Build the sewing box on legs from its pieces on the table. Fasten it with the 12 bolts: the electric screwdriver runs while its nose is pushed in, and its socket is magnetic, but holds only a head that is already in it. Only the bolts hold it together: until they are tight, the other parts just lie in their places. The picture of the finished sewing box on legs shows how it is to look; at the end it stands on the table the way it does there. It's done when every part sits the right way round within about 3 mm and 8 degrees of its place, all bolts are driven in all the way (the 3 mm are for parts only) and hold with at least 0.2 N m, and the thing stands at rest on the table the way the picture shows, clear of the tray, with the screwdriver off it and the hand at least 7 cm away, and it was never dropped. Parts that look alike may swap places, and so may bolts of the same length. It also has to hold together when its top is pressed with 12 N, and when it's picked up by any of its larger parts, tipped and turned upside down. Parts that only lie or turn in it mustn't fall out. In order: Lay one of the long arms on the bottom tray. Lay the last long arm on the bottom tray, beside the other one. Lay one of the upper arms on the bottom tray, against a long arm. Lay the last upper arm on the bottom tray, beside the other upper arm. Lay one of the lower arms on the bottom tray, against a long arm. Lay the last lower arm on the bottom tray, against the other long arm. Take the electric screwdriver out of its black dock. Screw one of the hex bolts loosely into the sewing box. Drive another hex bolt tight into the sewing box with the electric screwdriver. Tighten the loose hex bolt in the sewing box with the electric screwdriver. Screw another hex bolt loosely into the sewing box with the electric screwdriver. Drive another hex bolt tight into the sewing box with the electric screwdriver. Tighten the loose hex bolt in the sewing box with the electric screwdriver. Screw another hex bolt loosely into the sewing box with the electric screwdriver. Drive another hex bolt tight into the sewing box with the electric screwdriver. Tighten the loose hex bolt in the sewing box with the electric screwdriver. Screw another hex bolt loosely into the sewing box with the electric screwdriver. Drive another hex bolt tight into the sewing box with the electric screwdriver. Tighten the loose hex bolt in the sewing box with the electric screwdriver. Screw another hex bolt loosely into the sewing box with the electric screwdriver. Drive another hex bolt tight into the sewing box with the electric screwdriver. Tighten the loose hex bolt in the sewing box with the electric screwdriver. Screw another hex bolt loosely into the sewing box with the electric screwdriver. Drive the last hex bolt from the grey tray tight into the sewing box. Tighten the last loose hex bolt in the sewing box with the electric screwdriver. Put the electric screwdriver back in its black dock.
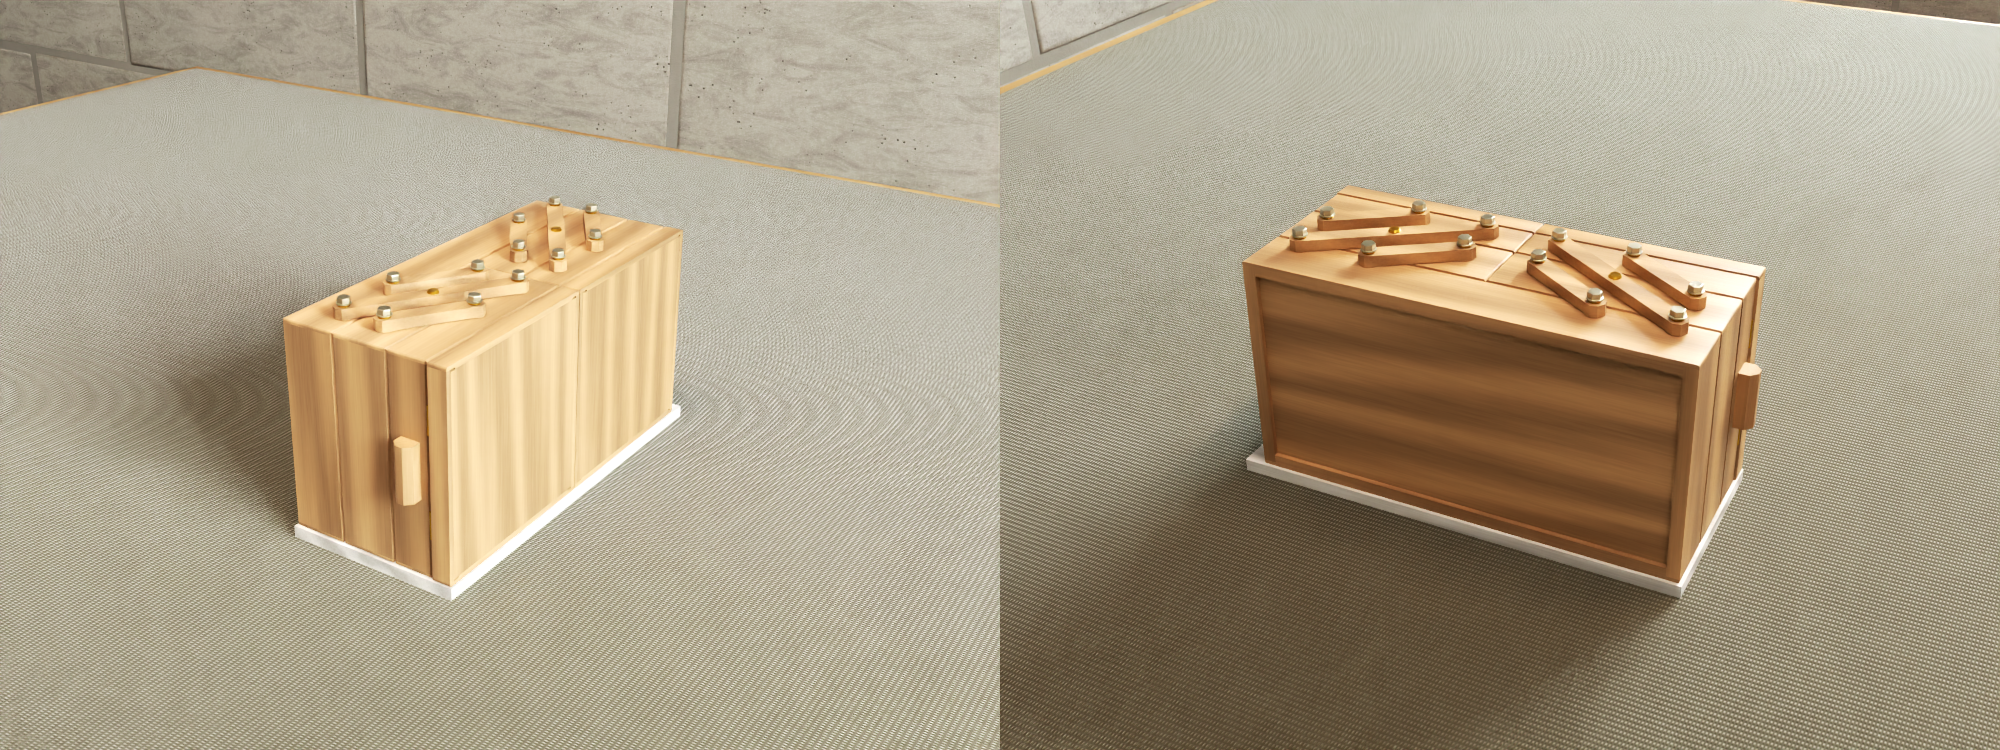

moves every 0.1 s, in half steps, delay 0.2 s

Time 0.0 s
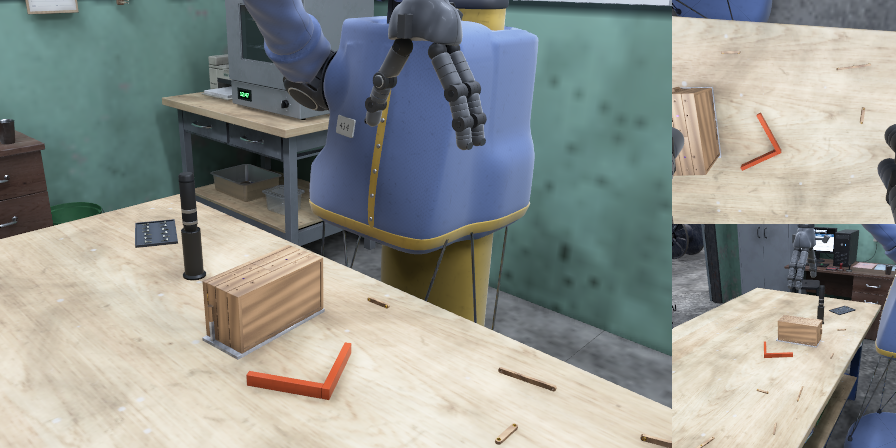C522 R530551481500600500570500428152t500408677i515590678m485590678e449465556

R501498502
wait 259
R501494502
R501486502e499490498
R504476502e499478498
R504468502e498470497
R501460502e496464498
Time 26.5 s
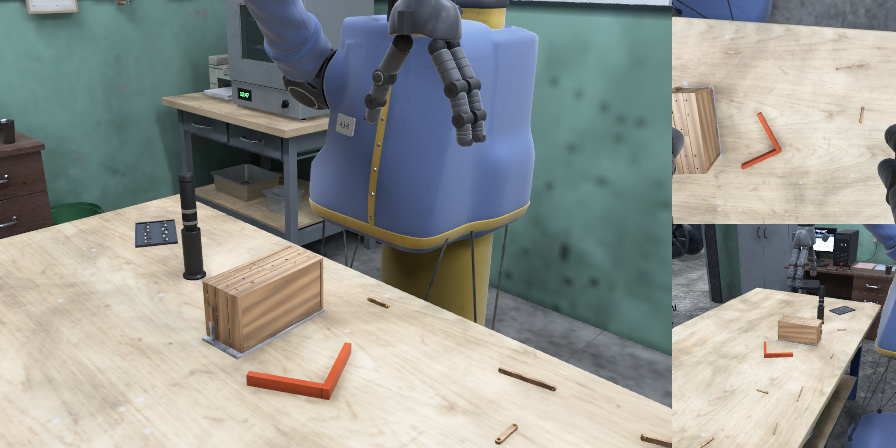C522 R530548481500600500570500428152t500408677i515590678m485590678e449462556

R501452502e497454499
R501444502e497448499
R501438502e496442498
R501434502e495434496
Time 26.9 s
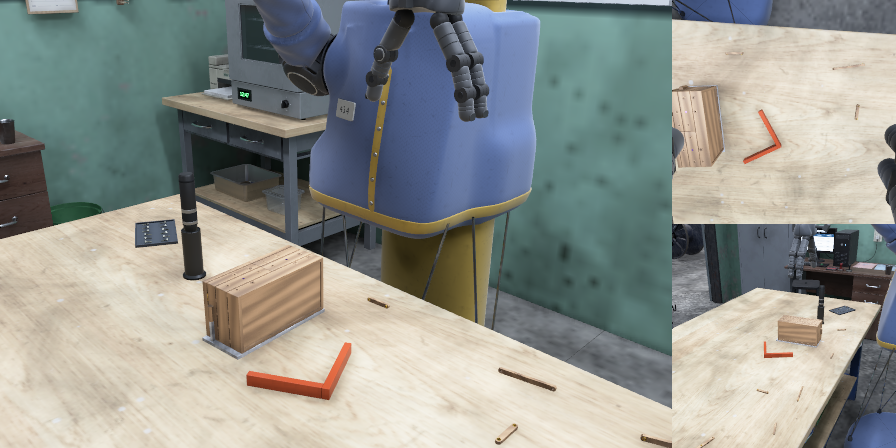C522 R530536481500600500570500428152t500408677i515590678m485590678e449453556

R501430502e493426492
R503426501e491418489
R504424502e488410484
R504424502e485404479
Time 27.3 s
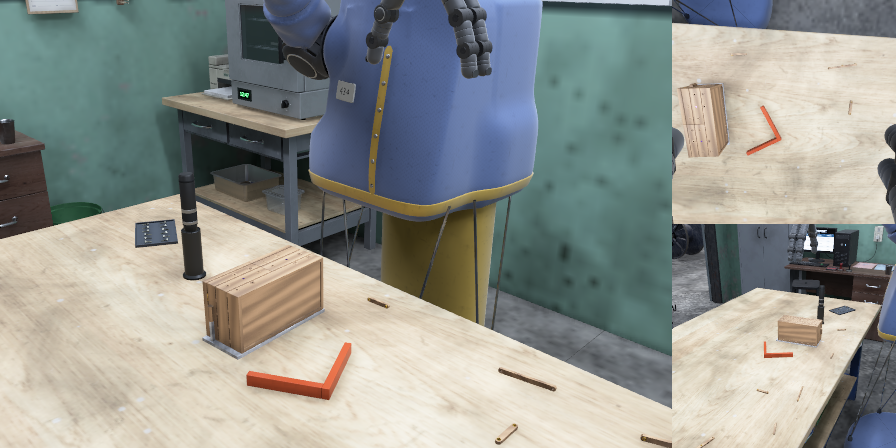C522 R530523481501600500570499428152t500408677i515590678m485590678e451440558

R503424501e481398472
R501426502e478396467
R501428502e474394460
R503434501e470394453
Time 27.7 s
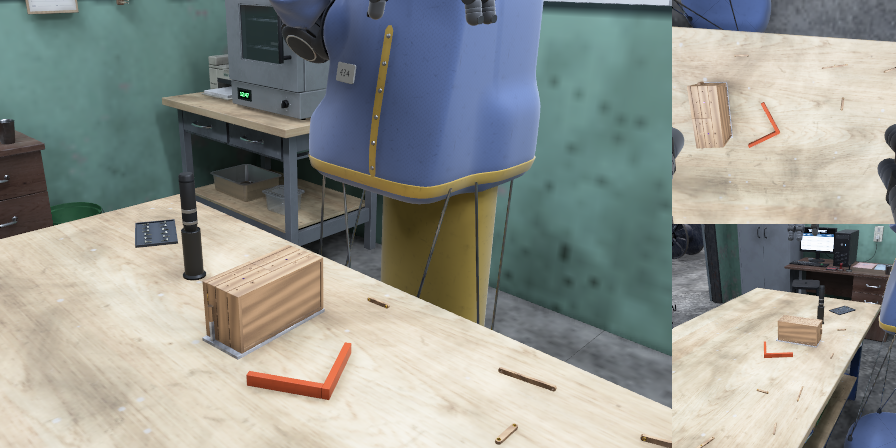C522 R530505482502600499570498428152t500408677i515590678m485590678e453427561

R503440501e469396447
R503446501e465398444
R503452501e464402442
R504460502e463410441
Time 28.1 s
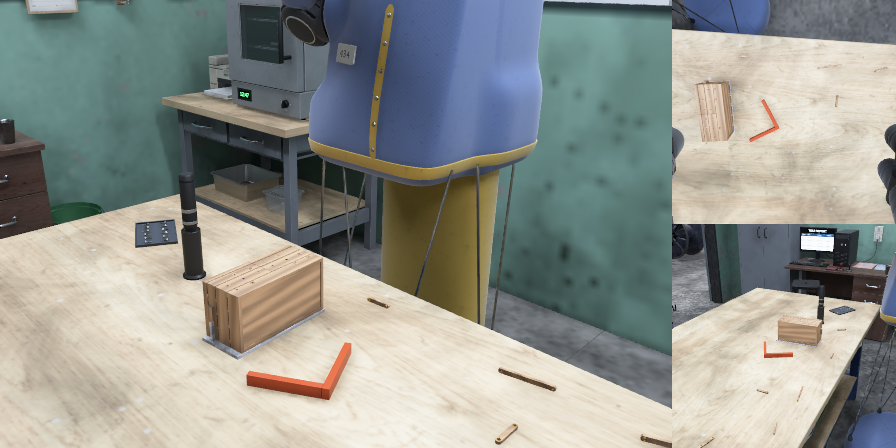C522 R530493481502600499570498428152t500408677i515590678m485590678e453415563

R504470502e463420441
R503478501e465432444
Re468444449
Re472458456
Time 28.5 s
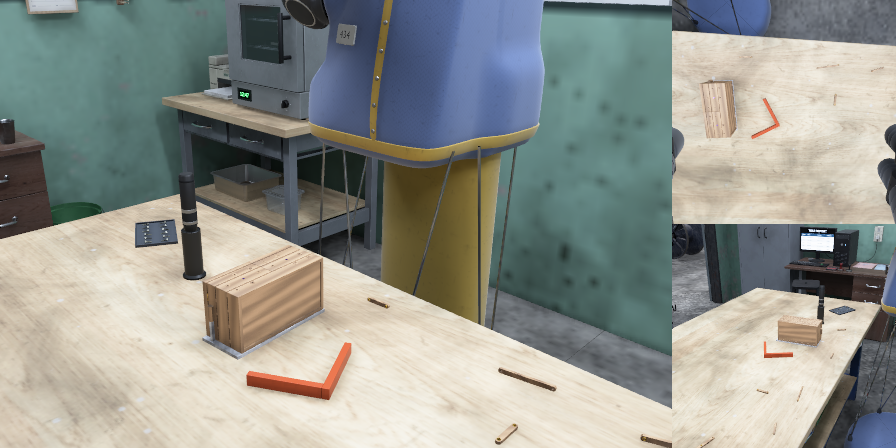C522 R530488481501600499570498428152t500408677i515590678m485590678e452407561

Re477466465
Re481476476
hold
hold
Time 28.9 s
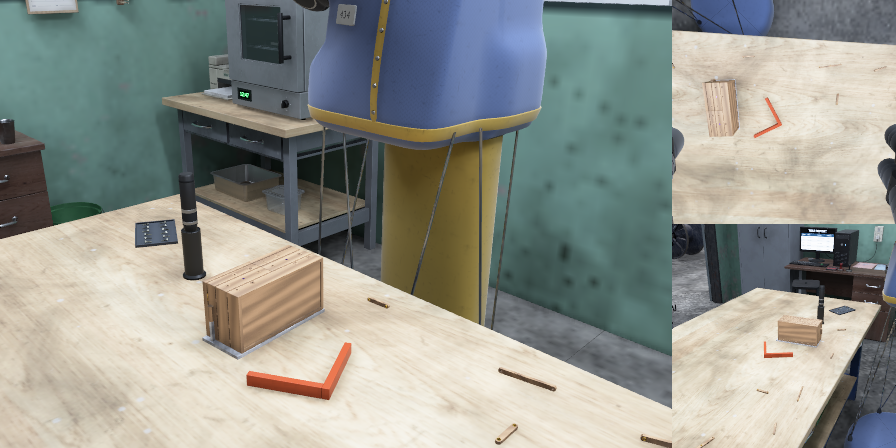C522 R530487481500600500570500428152t500408677i515590678m485590678e450402556

hold
hold
hold
B500501500
